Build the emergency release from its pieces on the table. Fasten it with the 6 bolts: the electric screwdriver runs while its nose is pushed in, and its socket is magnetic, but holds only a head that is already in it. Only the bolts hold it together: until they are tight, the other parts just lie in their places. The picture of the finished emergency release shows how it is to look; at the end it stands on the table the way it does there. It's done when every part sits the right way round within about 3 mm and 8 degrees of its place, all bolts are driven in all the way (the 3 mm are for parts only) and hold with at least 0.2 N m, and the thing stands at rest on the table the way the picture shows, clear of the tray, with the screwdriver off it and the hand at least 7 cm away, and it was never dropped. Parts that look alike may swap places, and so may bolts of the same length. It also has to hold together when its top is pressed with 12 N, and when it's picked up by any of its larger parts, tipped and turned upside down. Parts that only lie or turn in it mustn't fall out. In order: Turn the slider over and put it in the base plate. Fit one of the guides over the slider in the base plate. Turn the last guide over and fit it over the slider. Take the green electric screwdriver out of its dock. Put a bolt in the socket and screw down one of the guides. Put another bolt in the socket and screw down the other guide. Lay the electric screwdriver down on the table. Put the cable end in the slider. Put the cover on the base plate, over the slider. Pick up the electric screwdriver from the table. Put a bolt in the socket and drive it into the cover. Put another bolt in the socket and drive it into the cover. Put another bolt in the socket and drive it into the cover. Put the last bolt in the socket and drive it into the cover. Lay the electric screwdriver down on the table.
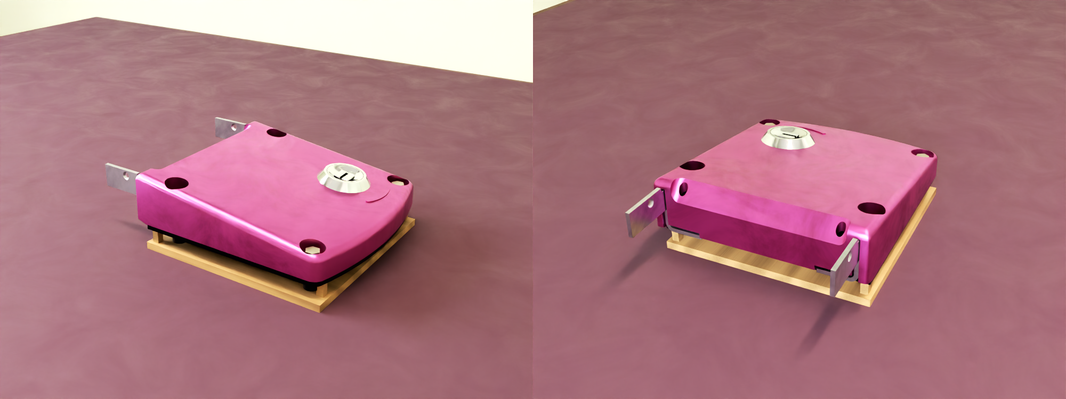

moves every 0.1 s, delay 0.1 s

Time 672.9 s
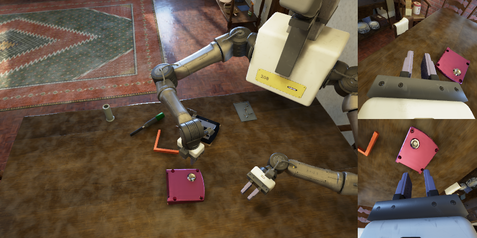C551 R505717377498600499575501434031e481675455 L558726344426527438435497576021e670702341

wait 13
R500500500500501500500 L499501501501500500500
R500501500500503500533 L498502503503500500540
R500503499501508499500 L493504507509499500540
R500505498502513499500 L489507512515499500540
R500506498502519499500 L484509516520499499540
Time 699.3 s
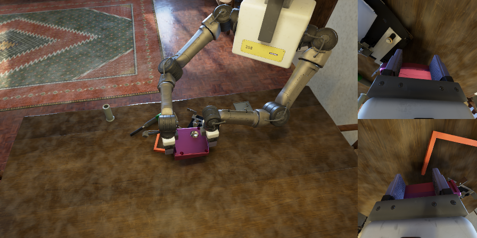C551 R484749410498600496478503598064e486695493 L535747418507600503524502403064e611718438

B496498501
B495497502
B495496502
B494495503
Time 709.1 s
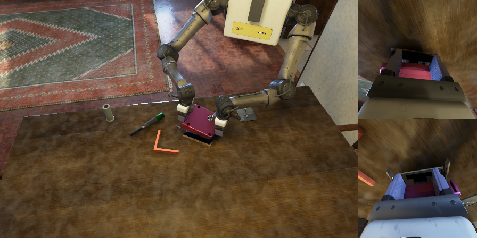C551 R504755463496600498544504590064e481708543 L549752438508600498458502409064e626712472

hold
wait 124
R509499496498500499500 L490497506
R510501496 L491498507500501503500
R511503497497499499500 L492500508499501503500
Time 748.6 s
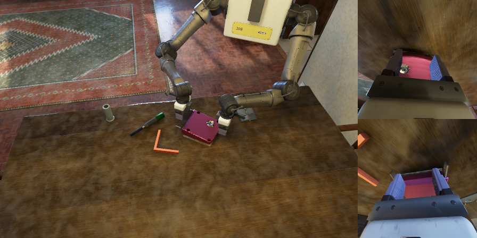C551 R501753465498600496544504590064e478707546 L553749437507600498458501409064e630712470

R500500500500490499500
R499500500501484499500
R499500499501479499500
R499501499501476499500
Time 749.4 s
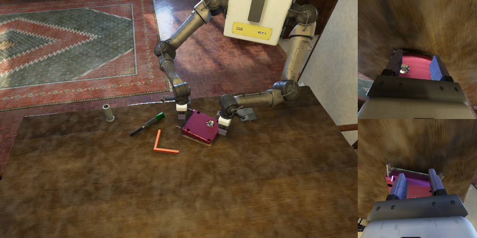C551 R501754465502600498497502600050e476704545 L553749437507600498458501409064e630712470

R498501500501474498500
R497501500500474498500
R496500500500474498500
R496500500500474498500
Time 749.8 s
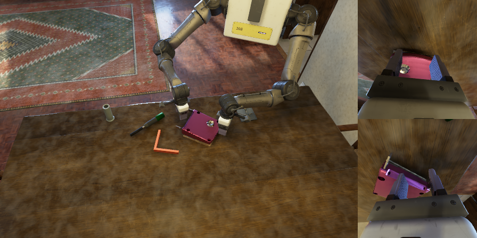C551 R501754465505600501461501592050e475702544 L553749437507600498458501409064e630712470

R496501500500474498500
R495501499500474498500
R494501499500474497500
R494501500500475497500
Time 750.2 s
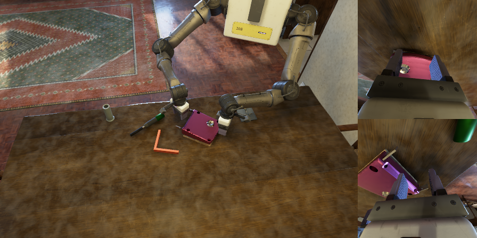C551 R500754466506600503429502571050e474699543 L553749437507600498458501409064e630712470

R494501500500475498500
R494501500500476498500
R494501500499475498500
R493501500499474497500
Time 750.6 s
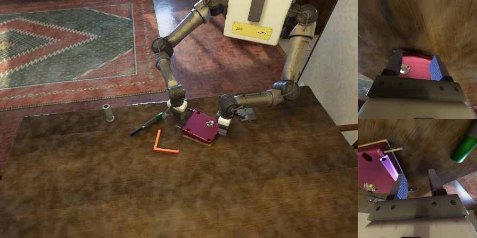C551 R497755467508599506409505541050e473697542 L553749437507600498458501409064e630712470

R492501500499474497500
R491502500499474498500
R491502500499474498500
R491501500499474497500
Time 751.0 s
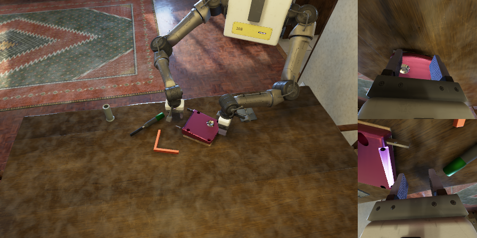C551 R494755468509599508400509504050e472695542 L553749437506600498458501409064e630712470

R490501500499474497500
R490501500499475498500
R489501500498475498500
R489501500498475497500
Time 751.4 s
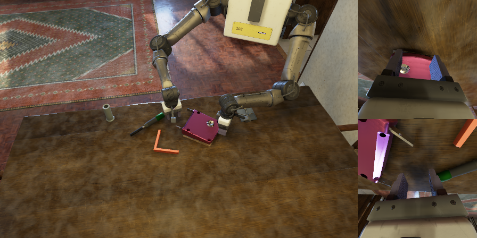C551 R490756469509599511406512467050e472694542 L553749437506600498458501409064e630712470

R489502501498475497500
R490502500498475498500
R489502499498475498500
R488502499498476498500
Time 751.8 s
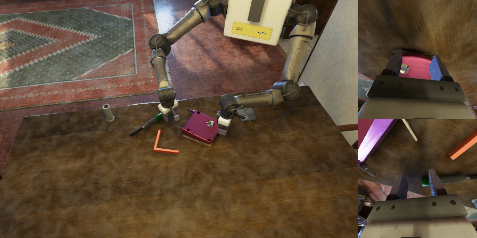C551 R484756469508599511425514436050e471692542 L553749437506600498458501409064e630712470

R487502500498476498500
R486503501498475498500
R485503501498474499500
R485502501498474499500
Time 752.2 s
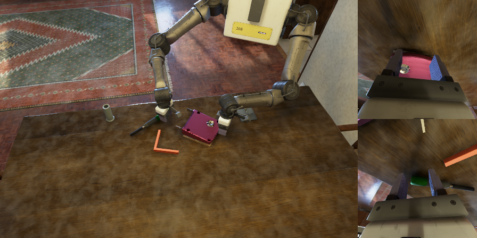C551 R478757469507599512453514413050e470691542 L553749437507600498458501409064e630712470

R485501501497475499500
R485501500497475498500
R484501500497475499500
R484501500498474499500
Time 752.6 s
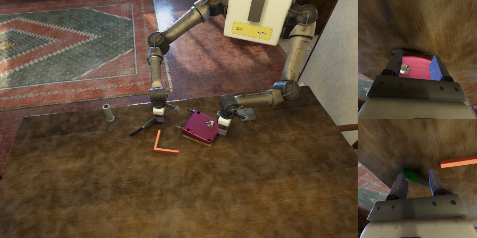C551 R471758470505599510488511401050e469690543 L553749437506600498458501409064e630712470

R483501501497474500500
R483500500497475500500
R483500501498476500500
R484500500498476500500
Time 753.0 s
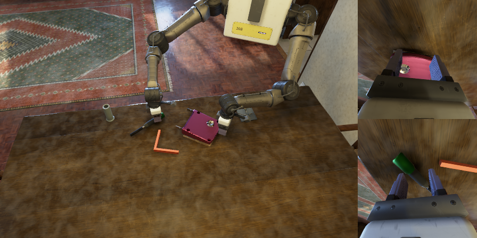C551 R463759470502600508525507403050e468688544 L553749437506600498458501409064e630712470

R484501501497477500500
R484504501497478500500
R488509501498484500500
R494513500499490501500
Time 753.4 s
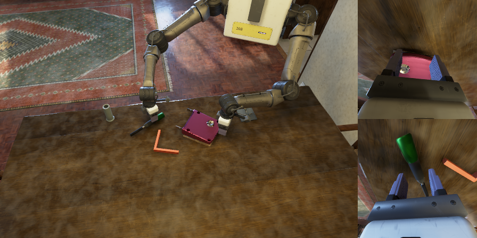C551 R456759469500600505555504417050e467688544 L553749437506600498458501409064e630712470

R498511500500495501500 L500500500
R499506500
R499502500
hold
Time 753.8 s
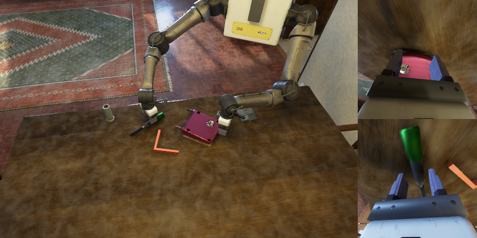C551 R454763469499600504563504423050e469689543 L553749437507600498458501409064e630712470

hold
hold
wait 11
R501503500
R501507500
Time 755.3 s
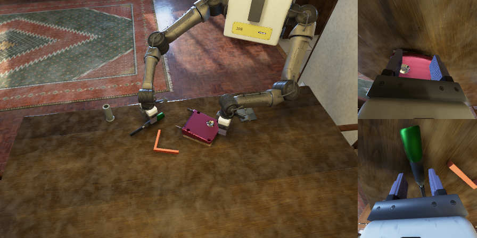C551 R454764469499600504563504422050e469689543 L553749437506600498458501409064e630712470

R502515500
R502520499500499499500
R502521499
R501516499
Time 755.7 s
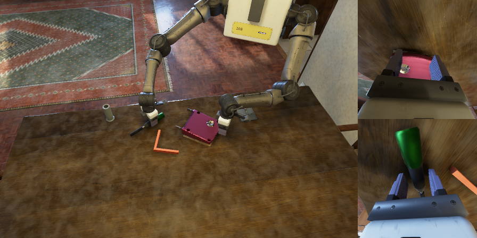C551 R454771469500600504564504423050e472693541 L553749437507600498458501409064e630712470

R499509500
R499504499
hold
hold
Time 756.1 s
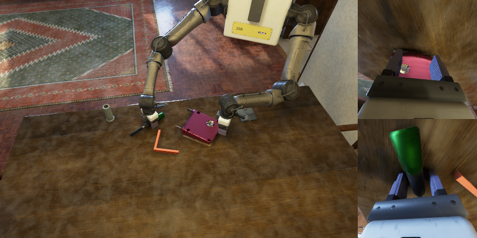C551 R454774469500600504564504423050e473694540 L553749437507600498458501409064e630712470

R500500501500500500468
hold
hold
hold
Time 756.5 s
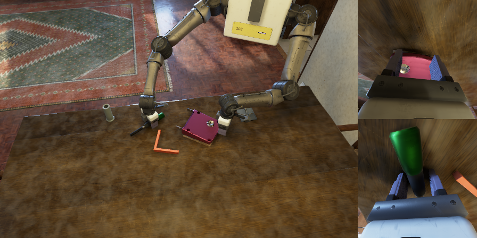C551 R454774469500600504564503423050e473694540 L553749437506600498458501409064e630712470

hold
hold
hold
hold
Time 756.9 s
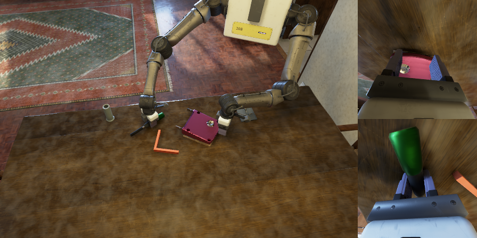C551 R454774469500600504564504423029e473694540 L553749437506600498458501409064e630712470

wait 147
R500499500 L501500501500501500500
R500497500 L503501503500502500460
R500490500 L511502512501504500460
R500482500 L520504523501507500460
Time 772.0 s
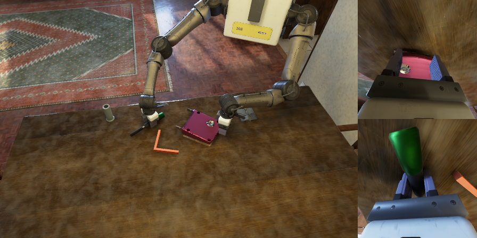C551 R454774469500600504564504423029e473694540 L554749438506600498457501410064e630712470

R503476498499500500500 L530507532501511501500
R507475496499501499500 L536509537501513501500
R518477489497502498500 L539510539501514500460
R530481483495503497500 L537510538502514500466
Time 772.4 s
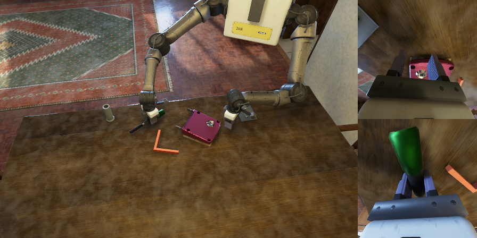C551 R457764468500600503563502422029e469689543 L566752452505600498442501418043e649721474

R541485478494504497500 L537510538502514501500
R546487475494505496500 L538510537501514501500
R548487474493506495500 L537512536501513500500
R548486475493506494500 L533516533502512500500
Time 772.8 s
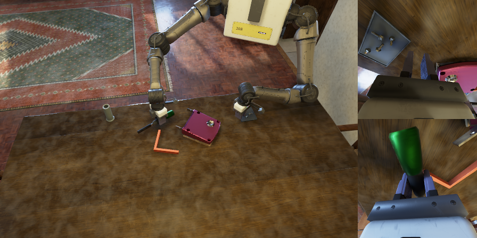C551 R471759460504600495559494419029e470690541 L580755466503600498429501430016e663724477

R548485478493506494500 L522518525501508500500
R547485480493506493500 L512517514501504500500
R545483482493506493500 L503512505
R544482483493506493500 L500507501500501500500
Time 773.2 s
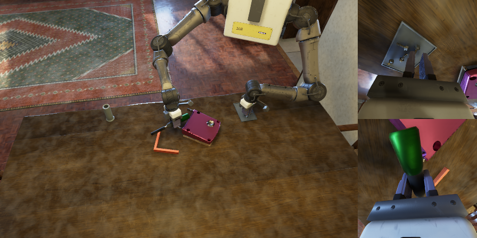C551 R492753450512598484550481416029e473691537 L589762477503600499421502439014e674725482

R547481483493507492500
R550479483494507490500
R549478483494507489500
R547478484493508489500
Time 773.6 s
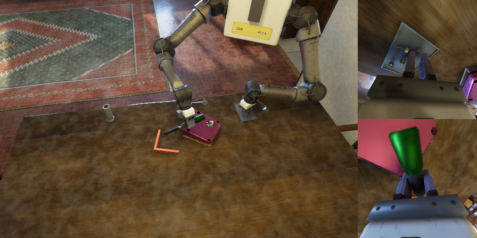C551 R512746443521594473538467414029e477693533 L590764478503600499420502440014e674726483

R546478486493509488500
R547476488494509487500
R548474489494509486500 L500500500
R549472488494510484500
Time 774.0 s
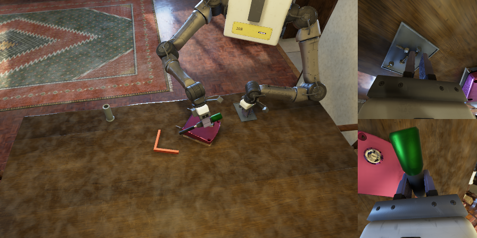C551 R532737436532587462520454414029e482695528 L589764477503600499420502440014e674726482

R547472489494511483500e518514492
R546470490494511481500
R542471492495511480500
R537471493496511480500
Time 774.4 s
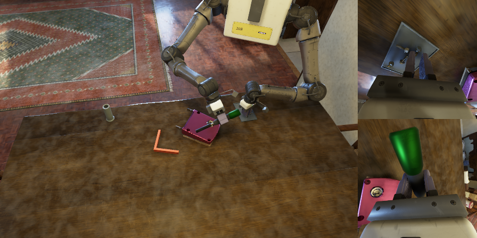C551 R553726432545573449495445417029e489700525 L590764477503600499420502440014e674726483

R533473495496511480500
R531473496496511478500
R528474496497512477500
R523474496497512477500
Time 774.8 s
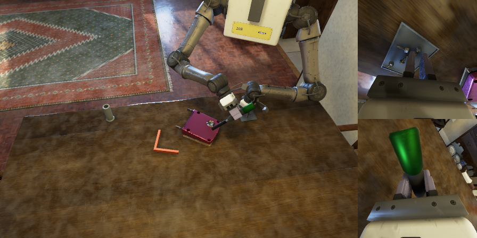C551 R568714429555555437465446423029e497707524 L589764478503600499420502440014e674726483

R519474498497511477500
R515476500498510477500
R511478501498510476500
R507480501498510476500
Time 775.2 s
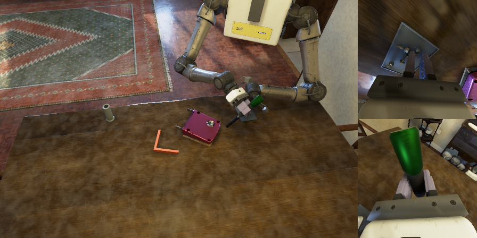C551 R578703428559533426437461433029e507717526 L589764478503600499420502440014e674726483

R502483502499510477500
R498485502499509479500
R496487503499508481500
R496488503498506483500
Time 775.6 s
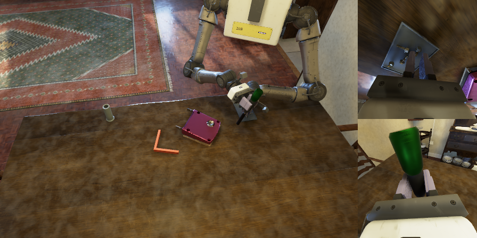C551 R579694428554510417418486445029e522729532 L589764478503600499420502440014e674726483

R497492503499504487500
R498496501500503493500
hold
R500498500
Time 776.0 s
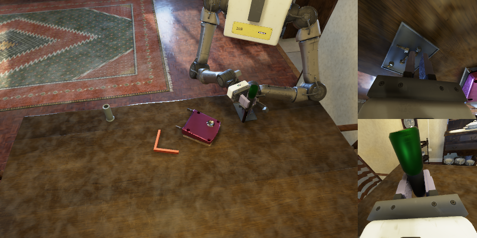C551 R578691429551502414414499449029e527732535 L589764478503600499420502440014e674726483

hold
hold
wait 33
L500501501
L499502502
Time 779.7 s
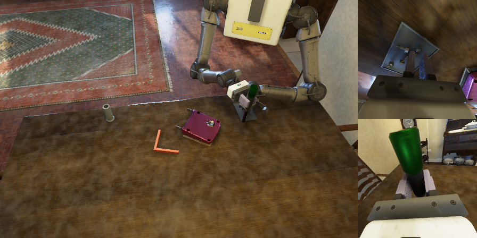C551 R578691429550501414414499450029e528732535 L589764478503600499420502440014e674726483

L498506504
L497510505
L497512505500501501500
L498511503
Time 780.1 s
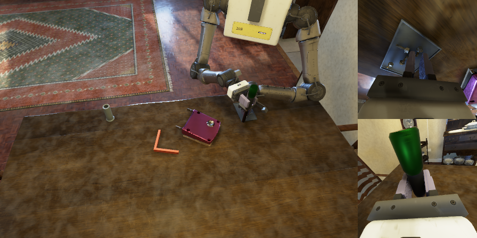C551 R578691429550501414414499450029e528732535 L589766479503600499420502440014e674727484

L500508501
L500505500
hold
hold
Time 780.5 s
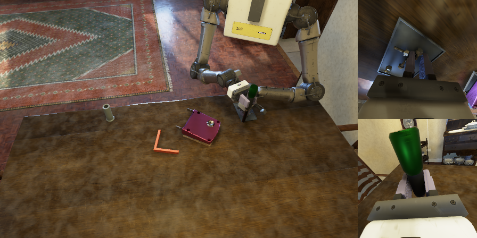C551 R578691429550501414414499450029e528732535 L588770480502600499420502440014e674727485

L500500500500500500486
hold
hold
hold
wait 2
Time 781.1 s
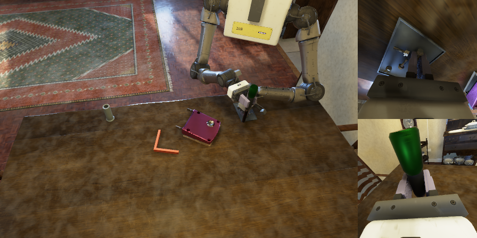C551 R578691429550501414414499450029e528732535 L588770480502600499420502440005e674728485

hold
hold
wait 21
L500498500
L499492499
